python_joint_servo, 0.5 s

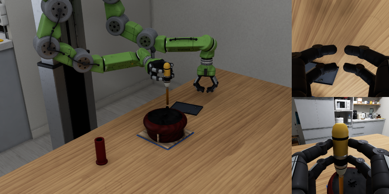R joints -57 -23 67 45 -55 -108 -144, 499 -8 262, 85 -53 0, -53 -85 1, 22, tips 19 -18 145, 18 20 146, -18 19 146, -18 -19 145. L joints 17 4 50 41 43 -115 -140, 544 316 52, 3 -8 -100, 95 32 0, 11, tips 18 14 130, 18 -14 130, -18 -13 130, -18 13 130. Torso joints 730. Base. Camera 1258 -1321 883, -50 75 -43, 84 54 -4
right.servo_j([-1.001, -0.403, 1.171, 0.778, -0.963, -1.891, -2.513])
right.gripper.move(0.022)
right.move_thumb(0.019, -0.018, 0.145)
right.move_index(0.018, 0.020, 0.146)
right.move_middle(-0.018, 0.019, 0.146)
right.move_ring(-0.018, -0.019, 0.145)
left.servo_j([0.293, 0.067, 0.866, 0.710, 0.751, -2.010, -2.438])
left.gripper.move(0.011)
left.move_thumb(0.018, 0.014, 0.130)
left.move_index(0.018, -0.014, 0.130)
left.move_middle(-0.018, -0.013, 0.130)
left.move_ring(-0.018, 0.013, 0.130)
torso.move(0.730)
base.move(0.000, 0.000, 0.000)

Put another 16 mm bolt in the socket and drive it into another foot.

right.gripper.move(0.007)
right.move_thumb(0.019, 0.008, 0.131)
right.move_index(0.018, -0.021, 0.120)
right.move_middle(-0.018, -0.022, 0.120)
right.move_ring(-0.018, 0.020, 0.124)
left.servo_j([0.293, 0.066, 0.867, 0.711, 0.752, -2.010, -2.438])
left.move_thumb(0.018, 0.013, 0.130)
left.move_index(0.018, -0.013, 0.130)
